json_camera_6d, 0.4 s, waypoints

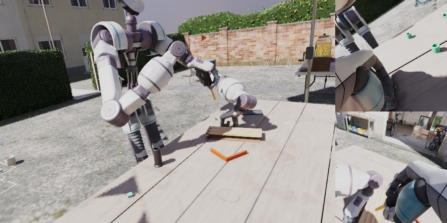R 225 -155 1199, 31 76 57, 88 0 -48, 25, tips 22 36 153, 33 80 153, 8 82 153. L 395 121 1430, 9 92 38, 80 16 -58, 0, tips 24 -50 132, 28 -67 134, 9 -55 83. Base. Camera 1352, -11 -95 -31
{"right": {"position": [0.225, -0.155, 1.199], "rotation": [0.367, -0.653, 0.663, 0.876, 0.004, -0.482], "gripper": 0.025, "thumb": [0.022, 0.036, 0.153], "index": [0.033, 0.080, 0.153], "middle": [0.008, 0.082, 0.153]}, "left": {"position": [0.395, 0.121, 1.430], "rotation": [0.599, -0.353, 0.719, 0.796, 0.159, -0.585], "gripper": 0.000, "thumb": [0.024, -0.050, 0.132], "index": [0.028, -0.067, 0.134], "middle": [0.009, -0.055, 0.083]}, "base": [0.000, 0.000, 0.000]}

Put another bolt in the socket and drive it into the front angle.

{"right": {"position": [0.225, -0.155, 1.199], "rotation": [0.367, -0.652, 0.664, 0.876, 0.004, -0.481], "gripper": 0.010, "thumb": [0.023, 0.062, 0.144], "index": [0.031, 0.069, 0.150], "middle": [0.008, 0.067, 0.146]}, "left": {"position": [0.395, 0.120, 1.429], "rotation": [0.598, -0.353, 0.719, 0.796, 0.159, -0.584], "gripper": 0.000, "thumb": [0.024, -0.052, 0.131], "index": [0.028, -0.065, 0.133], "middle": [0.009, -0.055, 0.083]}, "base": [0.000, 0.000, 0.000]}
